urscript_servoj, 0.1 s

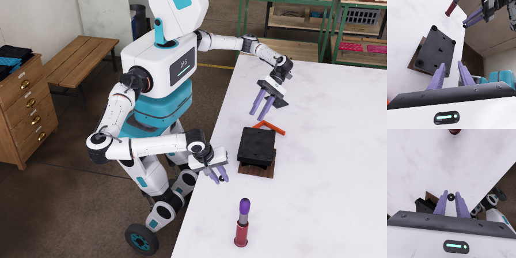R joints 65 74 -65 110 -84 70 -85, 463 -281 884, 22 38 -90, -84 -40 -38, 24. L joints 69 50 -67 95 -57 71 -5, 453 88 938, -14 -77 -62, -60 -43 67, 40. Torso joints 311. Base. Camera 853 -1211 1883, -38 70 -61, 88 48 0
servoj([1.1354, 1.2843, -1.1263, 1.9210, -1.4736, 1.2252, -1.4867]) # right
rq_move(207) # right
servoj([1.2042, 0.8780, -1.1763, 1.6541, -1.0018, 1.2411, -0.0881]) # left
rq_move(174) # left
set_torso([0.311])
set_base([0.000, 0.000, 0.0000])

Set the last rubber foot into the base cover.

servoj([1.0674, 1.2892, -1.0913, 1.9204, -1.2692, 1.0910, -1.4820]) # right
rq_move(215) # right
servoj([1.1295, 0.8720, -1.1691, 1.7340, -0.9141, 1.0285, -0.0089]) # left
set_torso([0.308])
set_base([0.000, 0.000, 0.0002])
